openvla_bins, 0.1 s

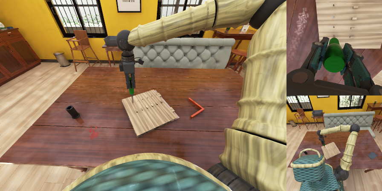R -76 -73 584, 0 73 68, 15 68 -72, 36. Base. Camera 549, 0 -72 -69

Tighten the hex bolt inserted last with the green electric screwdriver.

128 128 129 128 128 128 0 128 128 128
